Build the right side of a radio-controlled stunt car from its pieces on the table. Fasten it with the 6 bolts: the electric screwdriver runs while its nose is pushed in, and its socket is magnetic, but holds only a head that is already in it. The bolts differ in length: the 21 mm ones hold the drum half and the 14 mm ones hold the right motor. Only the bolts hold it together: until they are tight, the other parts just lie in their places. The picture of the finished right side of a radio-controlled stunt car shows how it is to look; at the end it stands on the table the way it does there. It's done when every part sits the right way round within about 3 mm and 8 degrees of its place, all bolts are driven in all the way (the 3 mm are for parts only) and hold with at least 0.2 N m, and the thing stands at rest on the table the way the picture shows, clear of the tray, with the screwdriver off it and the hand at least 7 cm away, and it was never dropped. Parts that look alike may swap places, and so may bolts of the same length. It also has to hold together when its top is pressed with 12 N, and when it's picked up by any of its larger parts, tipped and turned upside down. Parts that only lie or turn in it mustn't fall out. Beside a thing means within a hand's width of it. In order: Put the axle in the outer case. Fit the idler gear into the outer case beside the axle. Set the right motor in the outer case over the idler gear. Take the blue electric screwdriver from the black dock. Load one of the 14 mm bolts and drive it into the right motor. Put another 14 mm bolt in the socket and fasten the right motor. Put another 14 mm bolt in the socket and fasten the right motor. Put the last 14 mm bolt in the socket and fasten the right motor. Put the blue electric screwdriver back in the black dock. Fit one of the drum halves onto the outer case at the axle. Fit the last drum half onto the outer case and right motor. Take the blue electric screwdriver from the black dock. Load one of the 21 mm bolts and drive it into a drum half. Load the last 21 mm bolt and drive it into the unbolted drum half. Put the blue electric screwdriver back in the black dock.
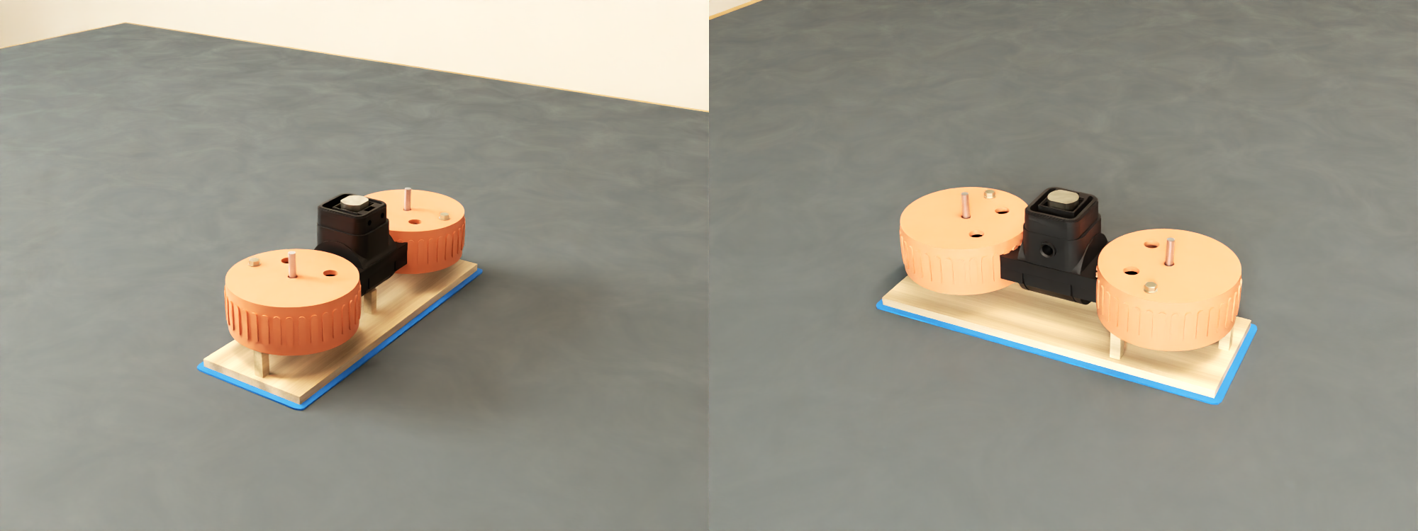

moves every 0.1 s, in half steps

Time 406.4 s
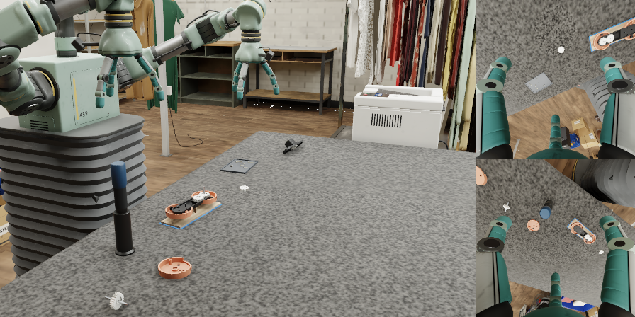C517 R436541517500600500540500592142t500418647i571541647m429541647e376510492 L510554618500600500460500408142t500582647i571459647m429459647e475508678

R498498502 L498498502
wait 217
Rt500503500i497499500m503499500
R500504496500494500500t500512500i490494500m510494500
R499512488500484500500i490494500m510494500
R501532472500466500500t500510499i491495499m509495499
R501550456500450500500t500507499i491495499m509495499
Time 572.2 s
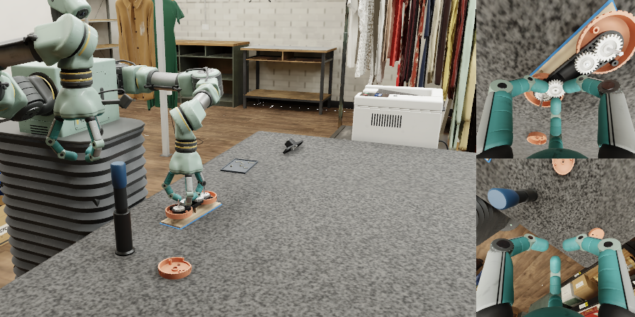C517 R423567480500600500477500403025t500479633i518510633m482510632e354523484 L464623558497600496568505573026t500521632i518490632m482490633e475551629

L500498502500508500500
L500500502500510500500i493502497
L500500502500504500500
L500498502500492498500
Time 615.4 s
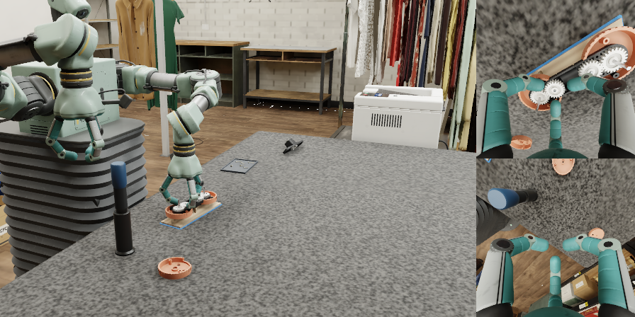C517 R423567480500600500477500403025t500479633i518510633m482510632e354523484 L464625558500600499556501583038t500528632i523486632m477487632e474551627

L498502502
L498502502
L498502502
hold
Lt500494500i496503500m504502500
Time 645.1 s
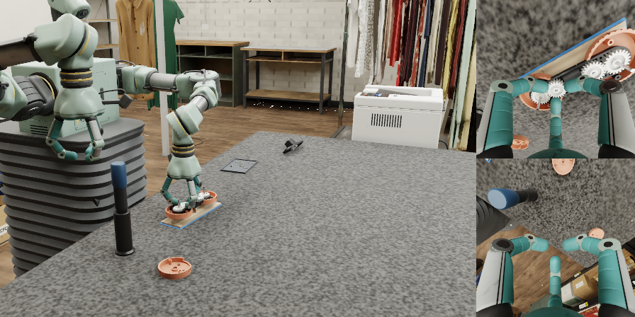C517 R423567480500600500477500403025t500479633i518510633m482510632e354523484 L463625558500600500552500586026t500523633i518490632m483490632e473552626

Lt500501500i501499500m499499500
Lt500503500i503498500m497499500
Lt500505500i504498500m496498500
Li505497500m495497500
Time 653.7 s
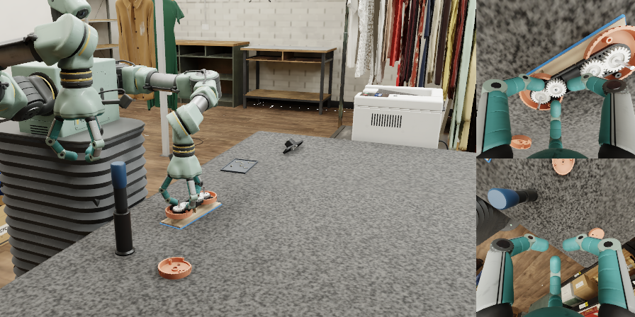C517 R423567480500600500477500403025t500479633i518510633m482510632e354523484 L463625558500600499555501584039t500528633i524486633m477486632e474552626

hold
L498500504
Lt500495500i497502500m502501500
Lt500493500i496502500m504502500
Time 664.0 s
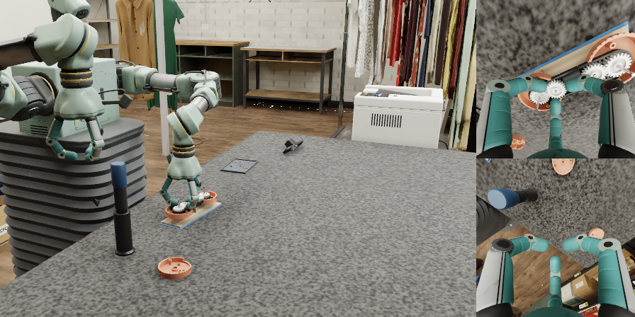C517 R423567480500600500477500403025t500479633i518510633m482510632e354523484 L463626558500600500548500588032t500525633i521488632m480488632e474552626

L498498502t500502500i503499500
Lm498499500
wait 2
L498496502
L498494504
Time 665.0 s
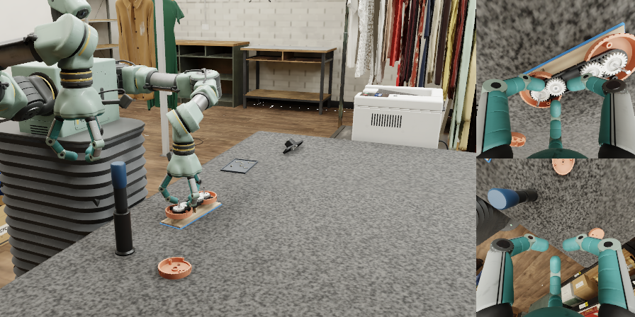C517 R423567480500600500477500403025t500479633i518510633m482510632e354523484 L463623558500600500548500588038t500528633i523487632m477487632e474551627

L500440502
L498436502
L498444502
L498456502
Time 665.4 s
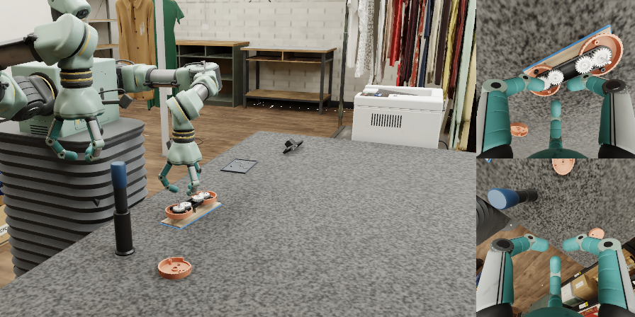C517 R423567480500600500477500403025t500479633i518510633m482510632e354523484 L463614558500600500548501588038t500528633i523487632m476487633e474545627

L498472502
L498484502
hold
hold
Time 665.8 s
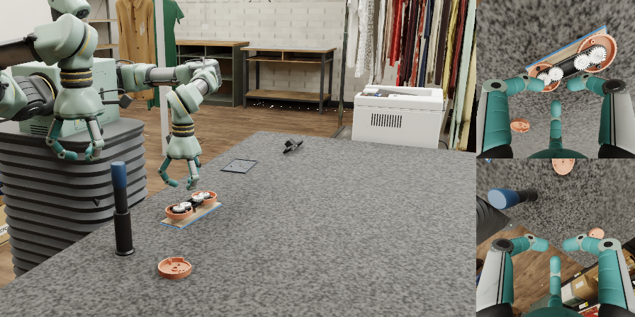C517 R423567480500600500477500403025t500479633i518510633m482510632e354523484 L463611558500600500548501588038t500528633i523487632m476487633e474543627

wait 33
L498500502
L498504502
L498512502498502500500
L498524502498506500500
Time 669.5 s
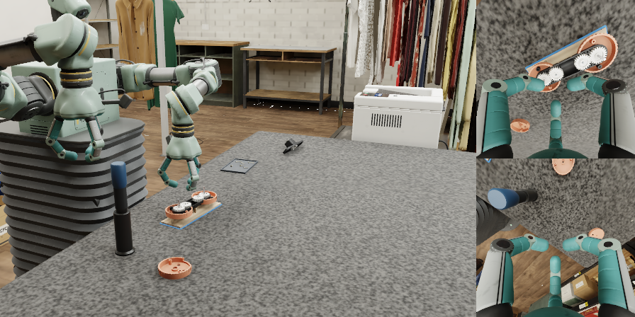C517 R423567480500600500477500403025t500479633i518510633m482510632e354523484 L463612558500600500548501588038t500528633i523487632m476487633e474543627

L500536504498510500500
L502546504500512500500
L502548504500512500500
L500544502500510500500
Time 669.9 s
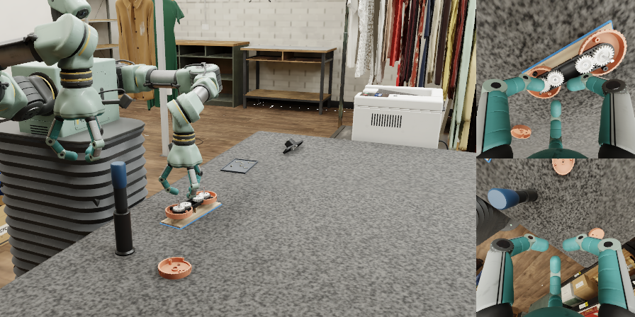C517 R423567480500600500477500403025t500479633i518510633m482510632e354523484 L464618558499600499553501585038t500528633i523487632m476487633e474547627

L498536502500508500500
L498524502
L498514504
hold
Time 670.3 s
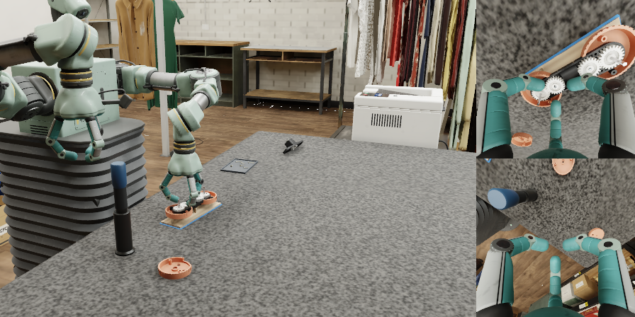C517 R423567480500600500477500403025t500479633i518510633m482510632e354523484 L464623558499600499556501583038t500528633i523487632m476487633e474551627

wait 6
L498498502
L498500502
hold
L498502502
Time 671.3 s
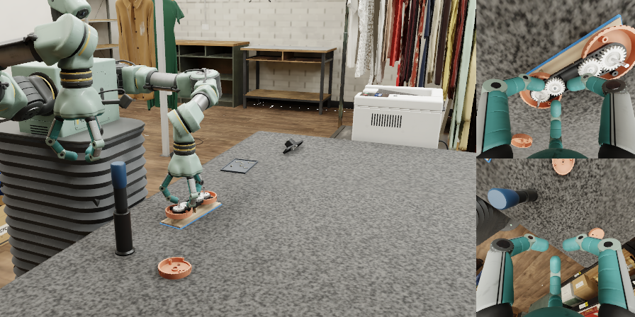C517 R423567480500600500477500403025t500479633i518510633m482510632e354523484 L464624558499600499556501583038t500527633i523487632m476487633e474551627

L498502502
L498504502
hold
L498502502
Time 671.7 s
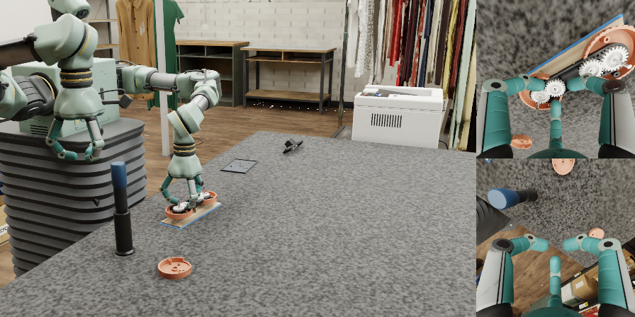C517 R423567480500600500477500403025t500479633i518510633m482510632e354523484 L464625558499600499556501583038t500527633i523487632m476487633e474552627

L498502502
L498502502
L498502502
L498502502
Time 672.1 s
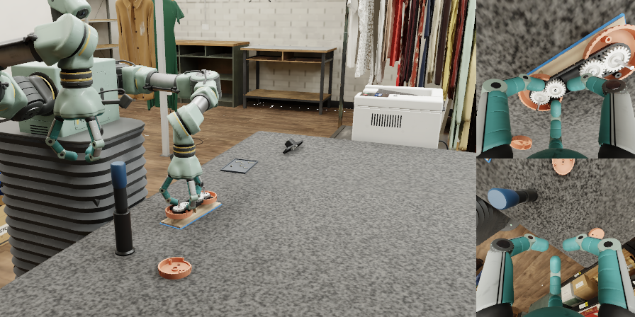C517 R423567480500600500477500403025t500479633i518510633m482510632e354523484 L464626558499600499556501583038t500528633i523487632m476487633e474552627

L498502502
Lt500497500i498501501m502501500
L498496502t500495500i496502500m504502500
Lt500495500
Lt500496500i496502500m499499500
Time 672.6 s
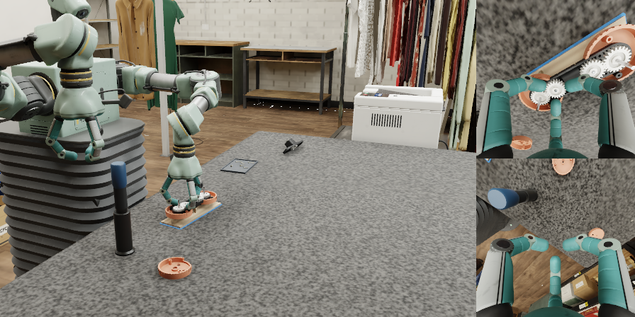C517 R423567480500600500477500403025t500479633i518510633m482510632e354523484 L463626558499600499556501583031t500523633i521488632m479488632e474552627

Lt500497500i496502500
Lt500502500i496502500
Lt500501499i499501499m504502499
Lt500499498i498502498m506504498
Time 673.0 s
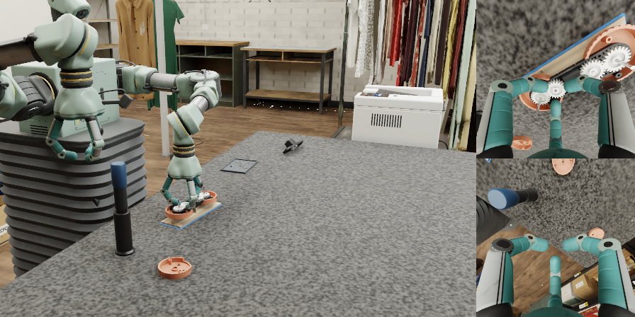C517 R423567480500600500477500403025t500479633i518510633m482510632e354523484 L463625558499600499556501583030t500523633i518489633m478487632e474552627

hold
L500498504i497502498m504502499
Lt500498500
hold
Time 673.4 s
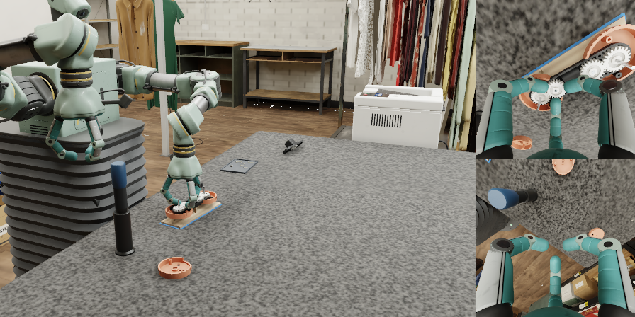C517 R423567480500600500477500403025t500479633i518510633m482510632e354523484 L463625558499600499556501583026t500522632i518489632m482490631e474552627

hold
hold
Lt500498499
Lm502502499
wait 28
Li497502499
hold
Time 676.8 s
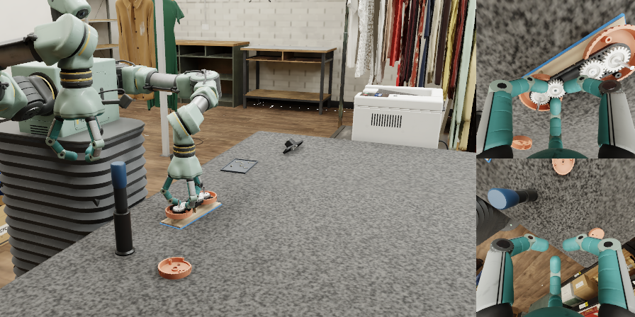C517 R423567480500600500477500403025t500479633i518510633m482510632e354523484 L464625558499600499556501583026t500522632i518489632m483490631e474552627

hold
L498498502500498500500
L498498502500494500500
L498498502500492500500
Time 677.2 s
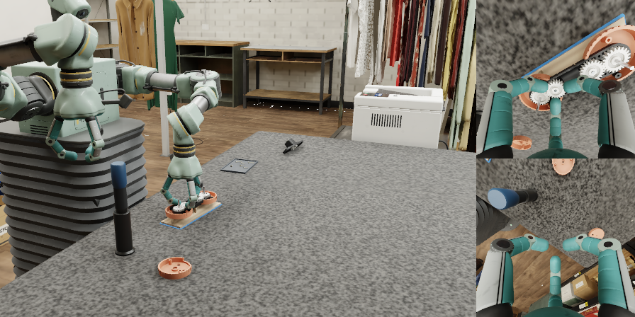C517 R423567480500600500477500403025t500479633i518510633m482510632e354523484 L464625558499600499555501583026t500522632i518489633m482490631e474552627

L500498502500488500500
L500498502500488500500
L500498502500488500500
L500498502500490500500
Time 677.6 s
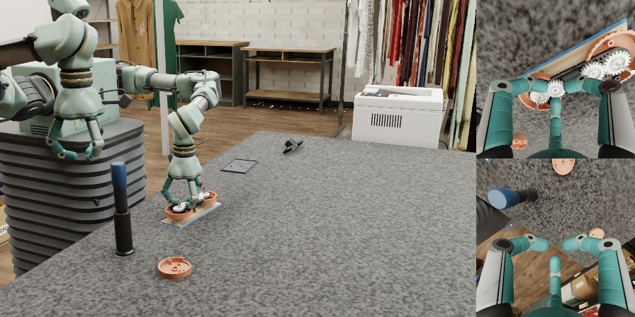C517 R423567480500600500477500403025t500479633i518510633m482510632e354523484 L464625558499600500550501587026t500522632i518489633m483490631e474552627

Li496501498
hold
hold
hold
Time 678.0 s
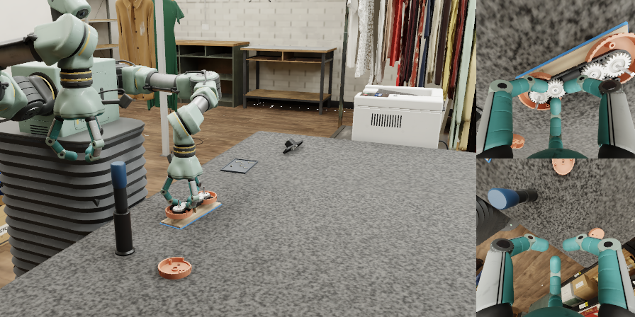C517 R423567480500600500477500403025t500479633i518510633m482510632e354523484 L464625558499600500547501588026t500522632i518489633m483490631e474552627

hold
hold
hold
Lt500499500
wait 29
Li497501499m501501499
Lt500499500i499500500m501500500
Lt500501500i501499500m499499500
Lt500503500i503499500m497499500
L498498502t500505500i504498500m496498500
Li504498500m496498500
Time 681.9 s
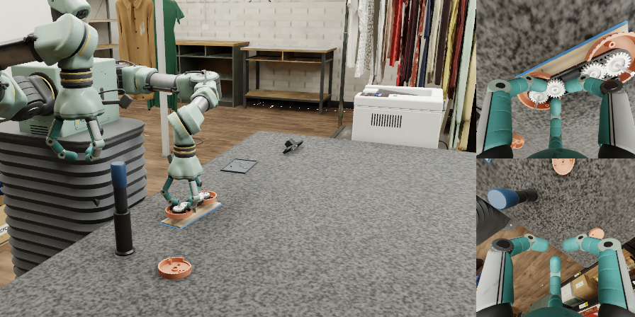C517 R423567480500600500477500403025t500479633i518510633m482510632e354523484 L464625558499600500547501588031t500525632i521488633m481489631e474552627

Lt500503500i503498500m497498500
hold
hold
Lm499499501
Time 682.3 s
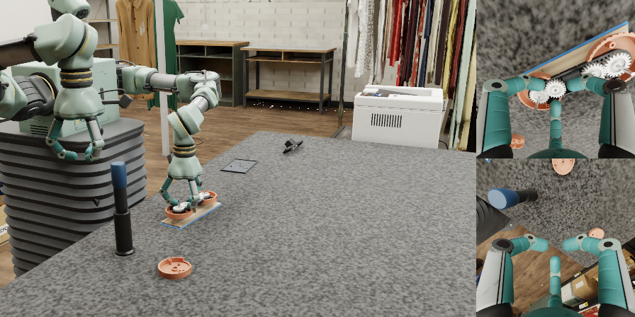C517 R423567480500600500477500403025t500479633i518510633m482510632e354523484 L464625558499600500547501588037t500527632i523487633m478487631e474552627

L498496502m499499501
L498494502
L498490502
L498482502m499500500
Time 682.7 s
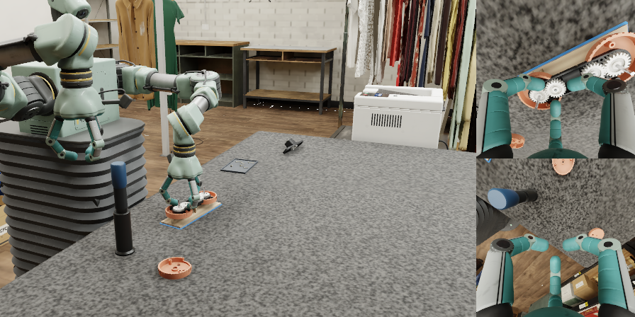C517 R423567480500600500477500403025t500479633i518510633m482510632e354523484 L464625558499600500547501588038t500528632i524486633m477486632e474552627

L498470502
L498454502
L498442502
L498438502
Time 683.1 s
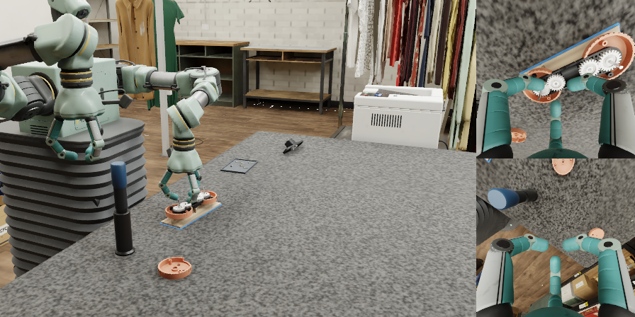C517 R423567480500600500477500403025t500479633i518510633m482510632e354523484 L463620557499600500547501588039t500528632i524486633m476486632e474549627

L498442504
L498452504
L498466504
hold
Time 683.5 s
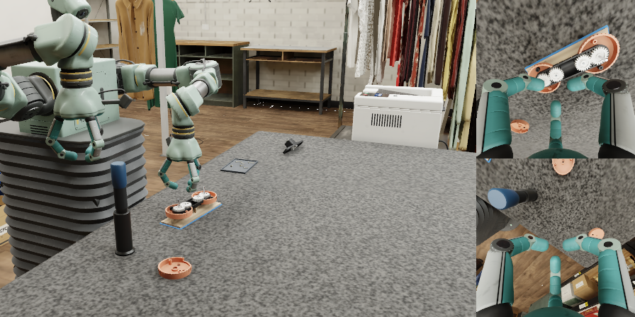C517 R423567480500600500477500403025t500479633i518510633m482510632e354523484 L463612558499600500547501588039t500528632i524486633m476486632e474543627

L500490502
L500494502
hold
hold
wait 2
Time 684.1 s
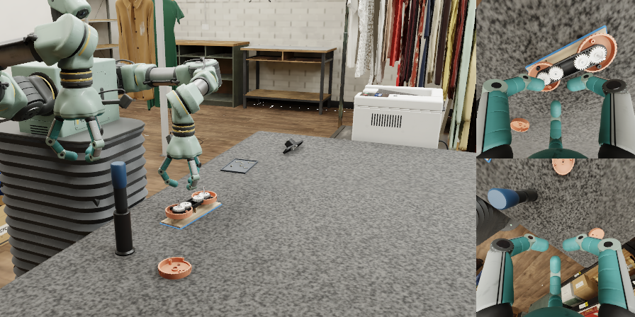C517 R423567480500600500477500403025t500479633i518510633m482510632e354523484 L464611558499600500547501588039t500528632i524486633m476486632e474543627

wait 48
L498498502
L498502502498502500500
L498510502498506500500
L498524502498514500500
L498536504500520498500
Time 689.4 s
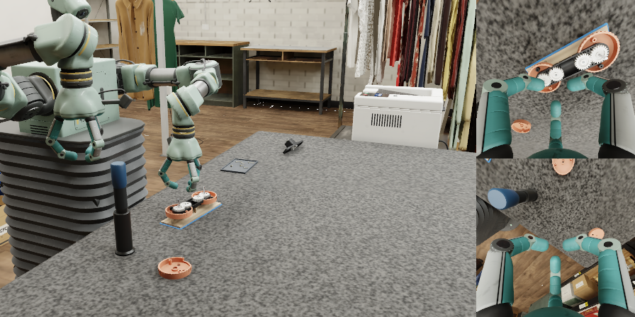C517 R423567480500600500477500403025t500479633i518510633m482510632e354523484 L464613558499600499551501586039t500528632i524486633m476486632e474544628

L499546506500524498500
L499550506500524498500
L498544504500520500500
L498538504500516500500
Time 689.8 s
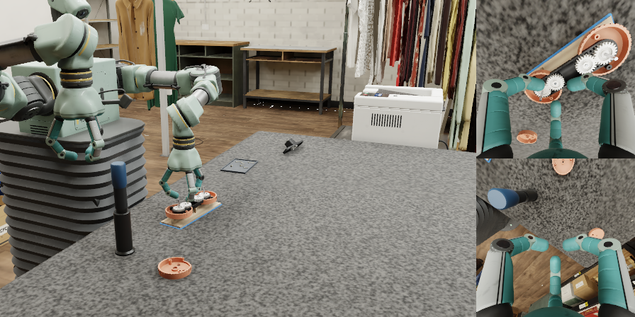C517 R423567480500600500477500403025t500479633i518510633m482510632e354523484 L464620558500600499560501580039t500528632i524486633m476486632e474548627

L500524502
L500514502
L500506502
hold
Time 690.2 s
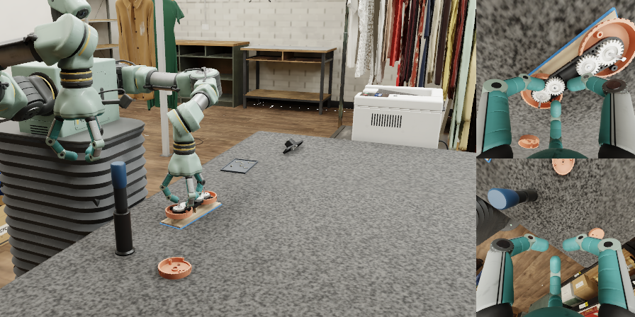C517 R423567480500600500477500403025t500479633i518510633m482510632e354523484 L464624558500600499563501578039t500528632i524486633m476486632e474550627

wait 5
L498498504
hold
L498500504
L498502502
hold
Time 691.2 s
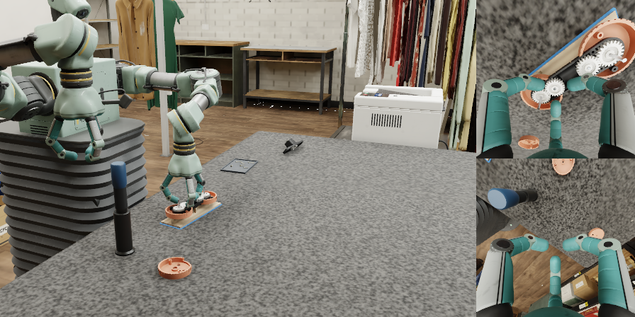C517 R423567480500600500477500403025t500479633i518510633m482510632e354523484 L464624558500600499563501578039t500528632i524486633m476486632e474551627

L498502502
L498502502
hold
L498502502
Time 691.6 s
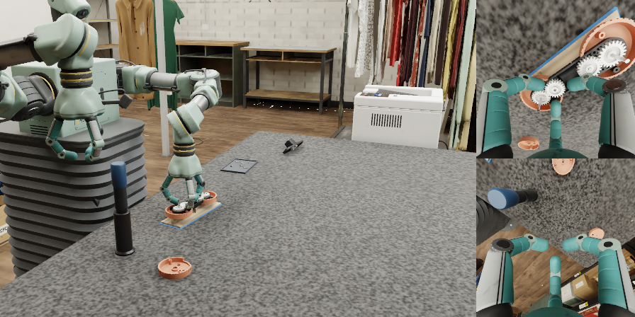C517 R423567480500600500477500403025t500479633i518510633m482510632e354523484 L464625558500600499563501578039t500528632i524486633m476486632e474551627

L498502502
L498502502
L498502502
hold
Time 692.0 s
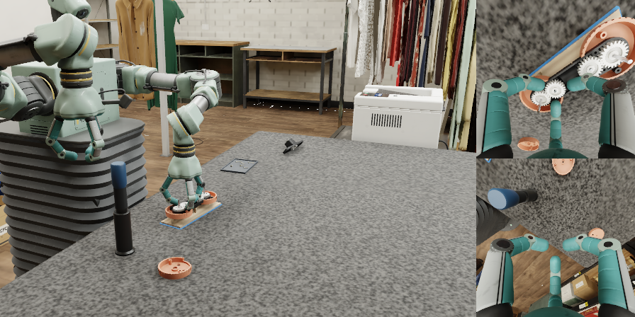C517 R423567480500600500477500403025t500479633i518510633m482510632e354523484 L464626558500600499563501578039t500528632i523487632m476486632e474552627

Lt500498500i499501500m501500500
Lt500495500i496502500m504502500
hold
Lt500496500i496502500m504502500
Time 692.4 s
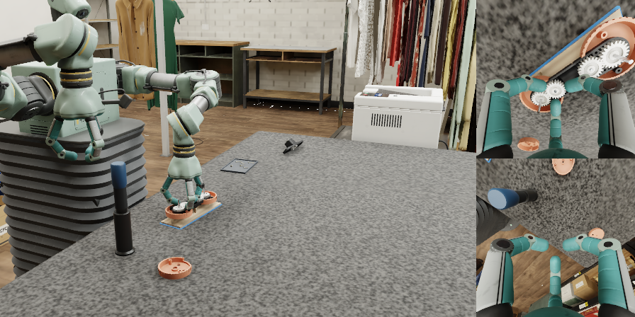C517 R423567480500600500477500403025t500479633i518510633m482510632e354523484 L464626558500600499563501578031t500523632i520488632m479488632e474552627

Lt500497500i496502500m504502500
Li496502500m499500500
Lt500497500i499501500
Lt500500499i498501499m502501499
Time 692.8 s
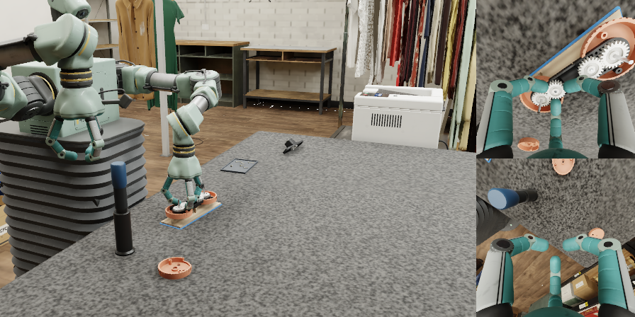C517 R423567480500600500477500403025t500479633i518510633m482510632e354523484 L463626558500600499563501578028t500521633i518489632m480489632e474552627

L500498502
Lt500500499i497502499m504502499
hold
Lt500499500
hold
hold
hold
hold
hold
hold
hold
hold
hold
hold
hold
hold
Li497502498
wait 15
Lm501501500
hold
L498498502500498500500
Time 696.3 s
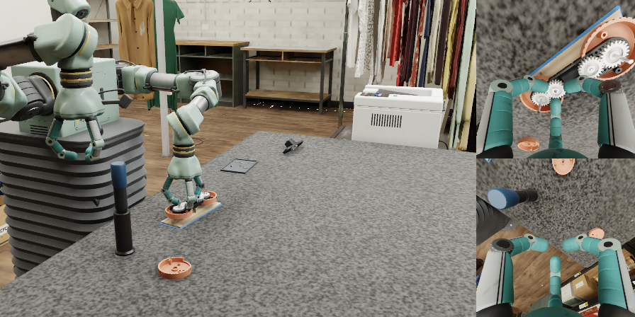C517 R423567480500600500477500403025t500479633i518510633m482510632e354523484 L463626558500600499563501578026t500522632i519490633m482490632e474552627

L498498502500496500500
L500498502500492500500
L500498502500488500500
L500498502500486500500
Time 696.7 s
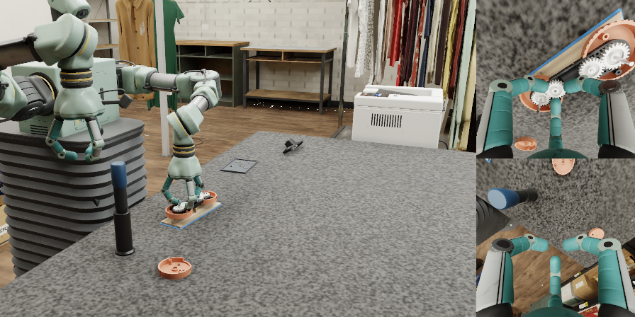C517 R423567480500600500477500403025t500479633i518510633m482510632e354523484 L463626558500600499560501580026t500522632i519490633m482490632e474552627

L498498502500486500500
Li496501498
L498498502500492500500
hold
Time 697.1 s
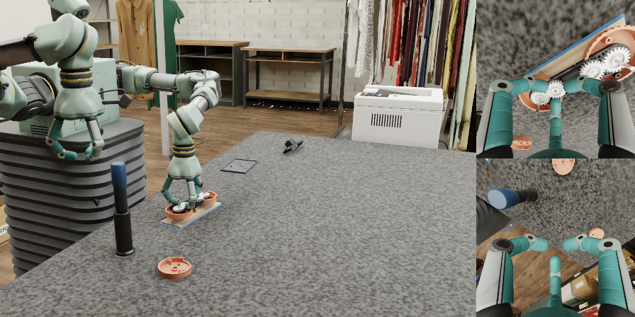C517 R423567480500600500477500403025t500479633i518510633m482510632e354523484 L463626558500600500555501583026t500522632i519490633m482490632e474552627

Li498501499
Lt500499500i500501500m501500500
Lt500501500i501499500m499499500
Lt500503500i502499500m498499500
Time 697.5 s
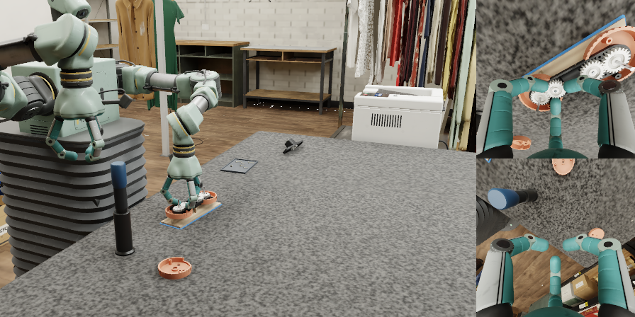C517 R423567480500600500477500403025t500479633i518510633m482510632e354523484 L463626558500600500554501584027t500522632i519490633m482489632e474552627

hold
Li502499500
hold
hold
hold
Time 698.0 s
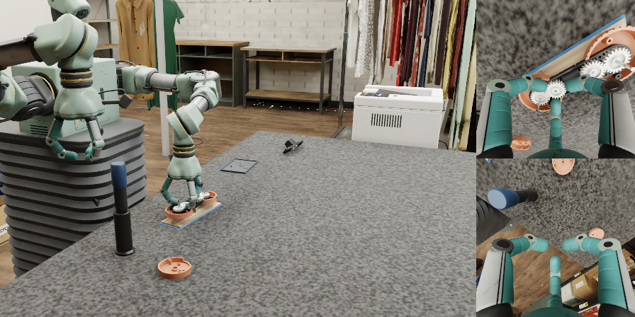C517 R423567480500600500477500403025t500479633i518510633m482510632e354523484 L463626558500600500554501584031t500525632i521489632m480489632e474552627

Li502499500
Li501499500
hold
hold
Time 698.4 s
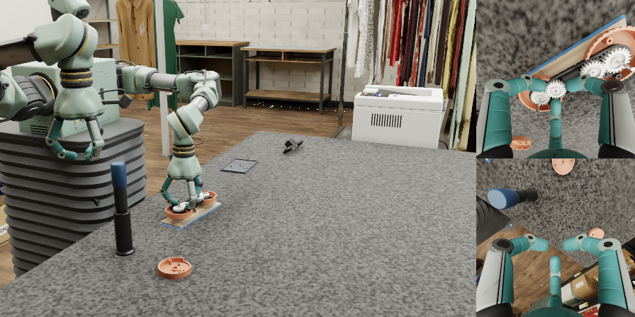C517 R423567480500600500477500403025t500479633i518510633m482510632e354523484 L463626558500600500554501584032t500525632i522488632m480489632e474552627

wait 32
L498496504498496500500
L498496504498490500500
L500496504500484500500m499499500
L500496502500482500500
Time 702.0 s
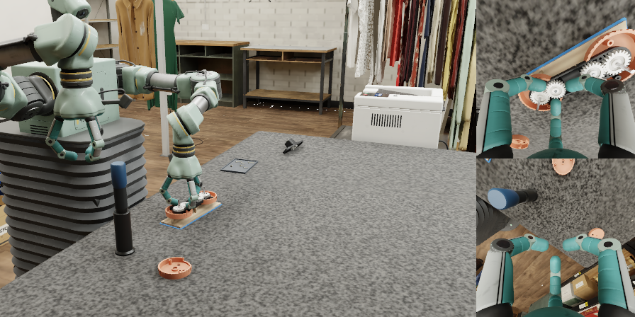C517 R423567480500600500477500403025t500479633i518510633m482510632e354523484 L463625558500600499551501586032t500525632i522488632m480489632e474552627

L500498502500484500500
L498498502500488500500
L498498502500492500500
hold
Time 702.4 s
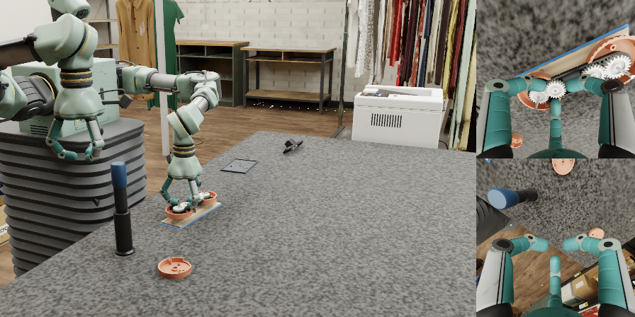C517 R423567480500600500477500403025t500479633i518510633m482510632e354523484 L464625558500600499545501590033t500525632i521488632m479488632e474553627

hold
hold
Lt500496500i497501500m502501500
Lt500495500i496502500m504502500
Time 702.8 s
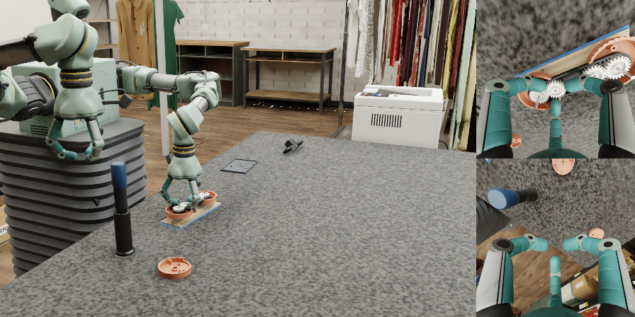C517 R423567480500600500477500403025t500479633i518510633m482510632e354523484 L464625558500600499544501590031t500523632i520488632m480488632e474553627

Lt500495500
Lt500501500i496502500m504502500
Li501500500m501501501
Lt500499499i497502499m502501499
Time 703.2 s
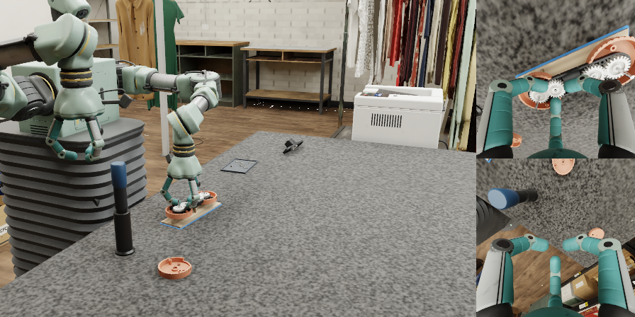C517 R423567480500600500477500403025t500479633i518510633m482510632e354523484 L463625558500600499544501590027t500523632i519489633m482490632e474553627

Li496502498m503502498
Lt500497499
hold
L498500504500502500500
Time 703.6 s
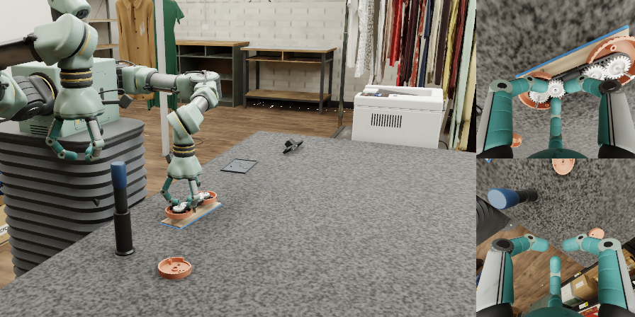C517 R423567480500600500477500403025t500479633i518510633m482510632e354523484 L463625558500600499544501590026t500522632i519489633m482490632e474553627

L498498504500504500500
L498498504500508500500
L498498504500510500500
L500498502500514500500m504501498
